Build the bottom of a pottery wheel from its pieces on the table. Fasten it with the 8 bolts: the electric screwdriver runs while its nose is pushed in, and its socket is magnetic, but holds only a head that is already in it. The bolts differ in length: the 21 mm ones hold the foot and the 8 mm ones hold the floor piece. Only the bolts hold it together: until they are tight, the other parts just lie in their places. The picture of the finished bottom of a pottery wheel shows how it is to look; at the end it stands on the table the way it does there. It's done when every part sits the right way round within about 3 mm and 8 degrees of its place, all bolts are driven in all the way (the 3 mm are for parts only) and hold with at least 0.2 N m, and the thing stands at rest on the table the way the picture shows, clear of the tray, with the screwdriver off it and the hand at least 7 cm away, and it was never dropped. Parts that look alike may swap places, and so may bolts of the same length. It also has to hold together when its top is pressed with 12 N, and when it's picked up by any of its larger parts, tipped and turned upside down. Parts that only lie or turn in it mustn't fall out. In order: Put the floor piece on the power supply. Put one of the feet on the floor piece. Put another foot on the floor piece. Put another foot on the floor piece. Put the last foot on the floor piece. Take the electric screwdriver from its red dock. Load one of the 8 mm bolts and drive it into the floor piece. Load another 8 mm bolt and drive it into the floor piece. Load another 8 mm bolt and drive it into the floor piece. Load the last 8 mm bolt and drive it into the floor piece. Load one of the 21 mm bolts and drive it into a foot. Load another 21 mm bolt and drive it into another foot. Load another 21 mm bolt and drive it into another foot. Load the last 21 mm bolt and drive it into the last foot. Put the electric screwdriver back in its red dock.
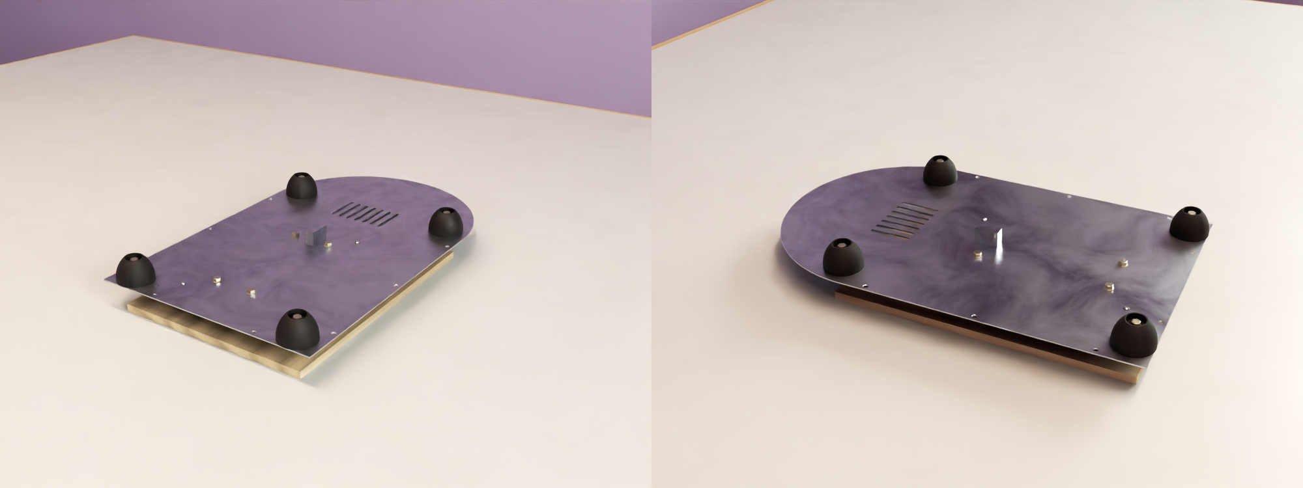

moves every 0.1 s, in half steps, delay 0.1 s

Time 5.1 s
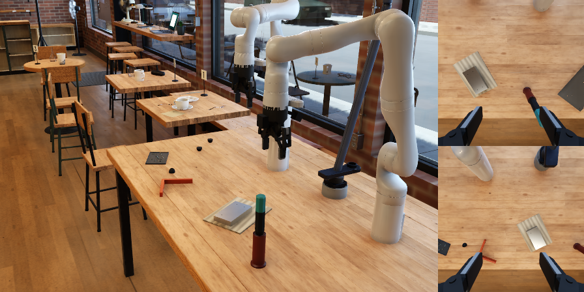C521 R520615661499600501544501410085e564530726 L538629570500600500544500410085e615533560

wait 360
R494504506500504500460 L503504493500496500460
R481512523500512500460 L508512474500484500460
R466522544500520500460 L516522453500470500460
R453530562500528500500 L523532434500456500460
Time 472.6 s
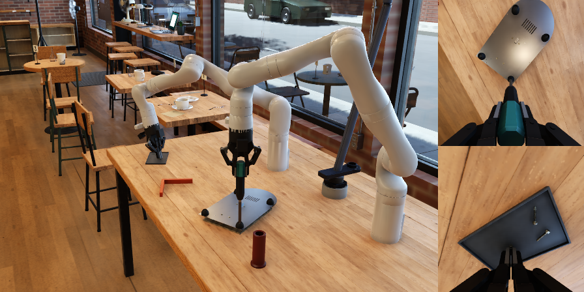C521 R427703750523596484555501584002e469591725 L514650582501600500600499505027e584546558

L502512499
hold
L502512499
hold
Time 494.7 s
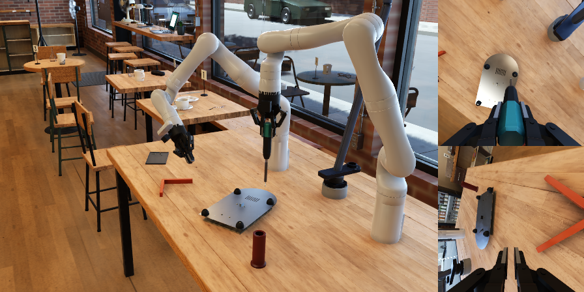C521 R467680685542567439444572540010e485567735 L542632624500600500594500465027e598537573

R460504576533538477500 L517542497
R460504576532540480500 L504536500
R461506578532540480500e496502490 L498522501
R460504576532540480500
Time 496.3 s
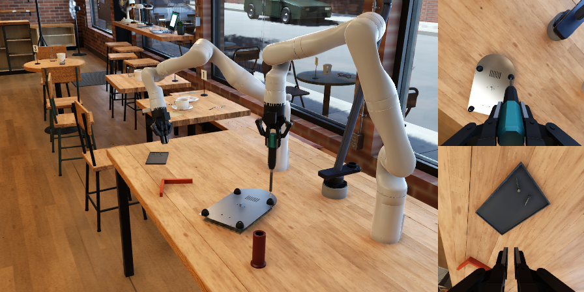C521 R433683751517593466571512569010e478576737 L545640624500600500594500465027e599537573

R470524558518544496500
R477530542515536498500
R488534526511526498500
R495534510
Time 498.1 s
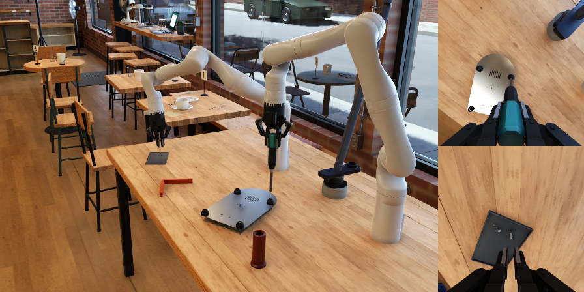C521 R427693763511596475590501543010e474584738 L545640624500600500594500465027e599537573

hold
hold
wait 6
L500500500
L500504500
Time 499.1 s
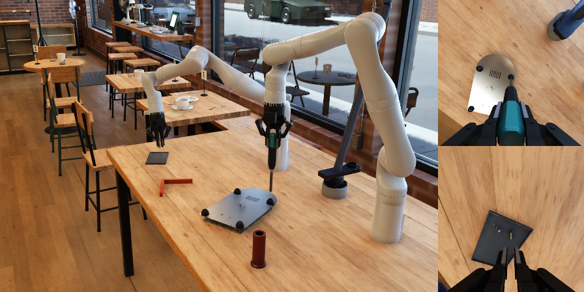C521 R427693763511596475590501543010e474584738 L545640624500600500594500465027e599537573

L502510499
L503512501
L501508502
L498504501
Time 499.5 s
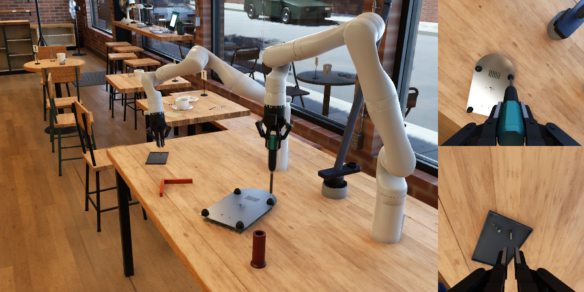C521 R427693763511596475590501543010e474584738 L546643624500600500594500465027e599537573

L500504500
L500504500
hold
L500500500
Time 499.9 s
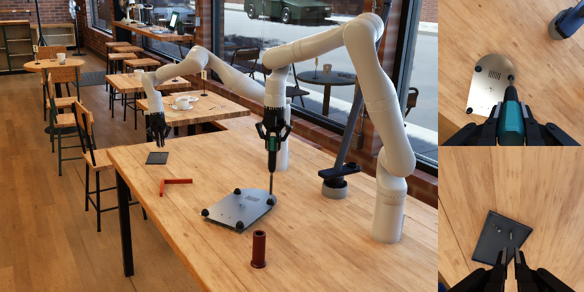C521 R427693763511596475590501543010e474584738 L545644624500600500594500465027e598537573

L500500500
hold
L500500500
L500502500
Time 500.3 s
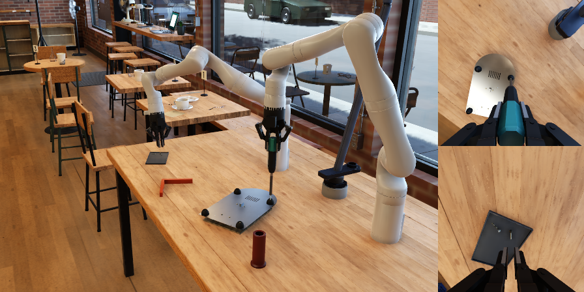C521 R427693763511596475590501543010e474584738 L545644624500600500594500465027e598537573

hold
hold
L500500500
hold
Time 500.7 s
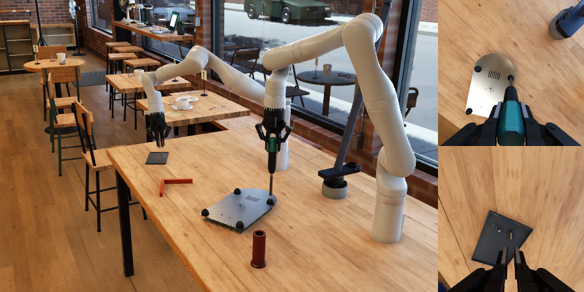C521 R427693763511596475590501543010e474584738 L545645624500600500594500465027e598537573

L500502500
hold
hold
hold
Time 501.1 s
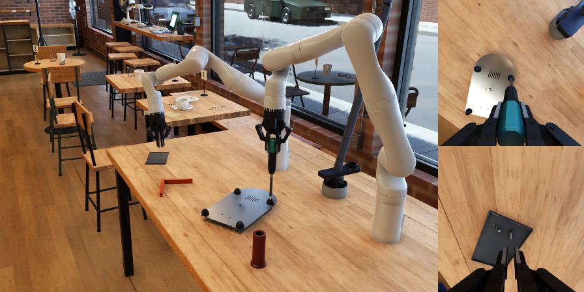C521 R427693763511596475590501543010e474584738 L545645624500600500594500465027e598537573

hold
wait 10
L500502500
L498506501
L498508501
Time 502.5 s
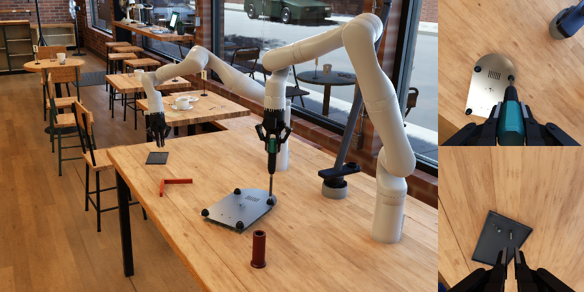C521 R427693763511596475590501543010e474584738 L545645624500600500594500465027e598537573

L500506500
L500504500
L500502500
L500502500
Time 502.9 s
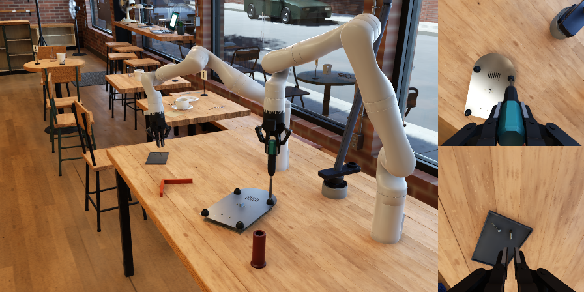C521 R427693763511596475590501543010e474584738 L545647624500600500594500465027e597538573

hold
L500502500
hold
L500502500
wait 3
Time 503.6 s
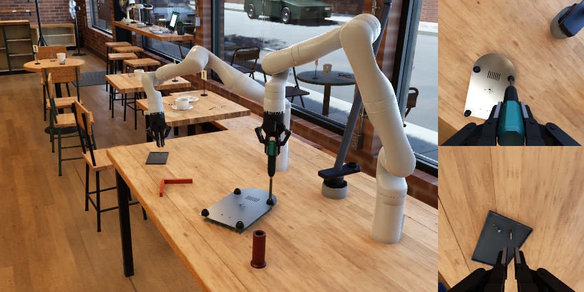C521 R427693763511596475590501543010e474584738 L545648624500600500594500465027e596538573

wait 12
L502502499
L506502499
L503502501
L498502504
L496500500
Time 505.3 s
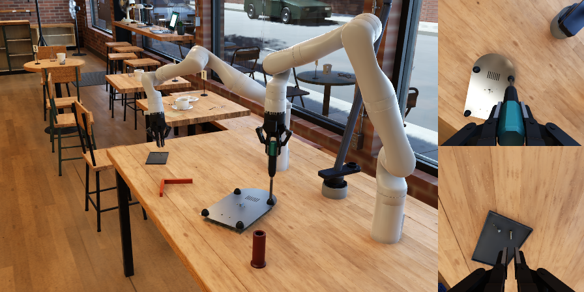C521 R427693763511596475590501543010e474584738 L546648624500600500594500465027e597538573

L500500496
L503500498
L503500505
L500500504
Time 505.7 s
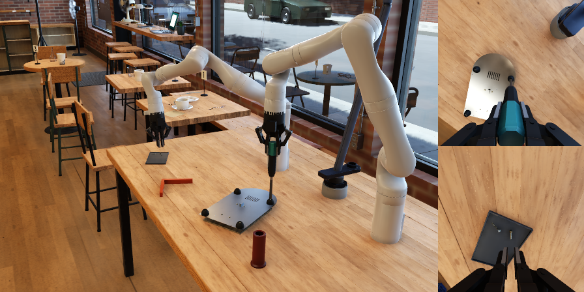C521 R427693763511596475590501543010e474584738 L545648624500600500594500465027e597538573

L496500498
L498500497
L504500500
L505500504
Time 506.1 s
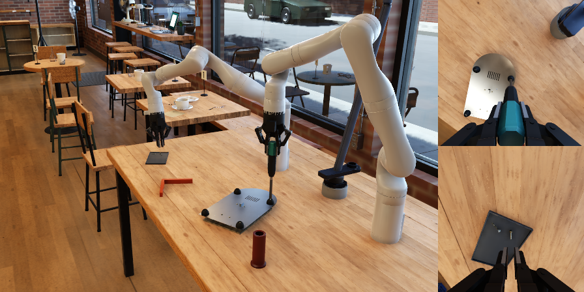C521 R427693763511596475590501543010e474584738 L545648624500600500594500465027e596538573

L498500504
hold
L499500498
hold
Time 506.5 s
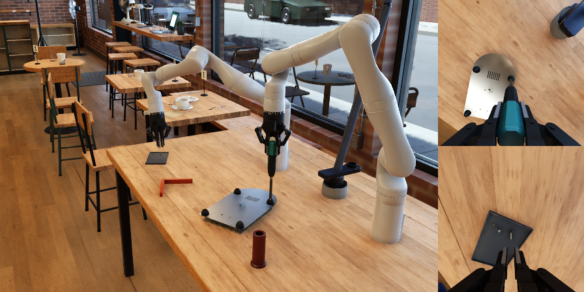C521 R427693763511596475590501543010e474584738 L545648624500600500594499465027e596538573

L502500499
hold
hold
hold
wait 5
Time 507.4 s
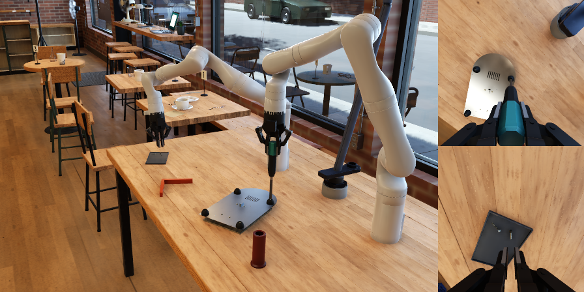C521 R427693763511596475590501543010e474584738 L545648624500600500594500465027e597538573

hold
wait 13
R500508500 L500502500
R500518500 L500504500
R502530499 L500506500
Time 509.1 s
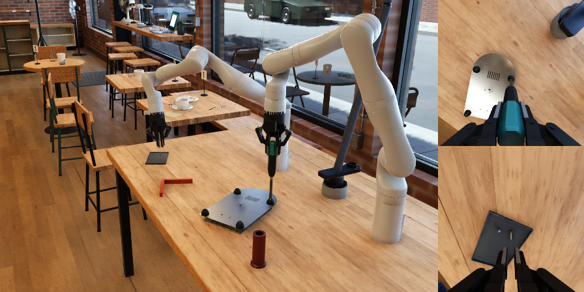C521 R427693763511596475590501543010e474584738 L545648624500600500594500465027e597538573

R500530500 L500510500
R500526500 L500510500
R500522500 L500510500
R500518500
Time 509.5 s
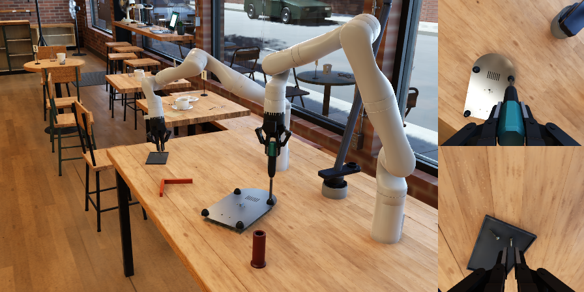C521 R427699763511596475590501543010e472587738 L545649624500600500594500465027e596538573

R500512500 L502510499
R501508502 L502510499
R501506502 L502510499
R500506500 L500510500
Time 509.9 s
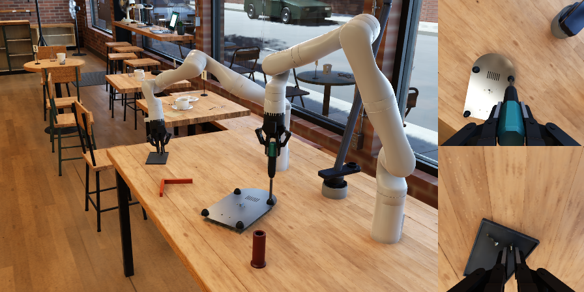C521 R427702763511596475590501543010e471588739 L545649624500600500594500465027e596538573

hold
R500504500500498500500 L500510500
R500504500500498500490
L502510499
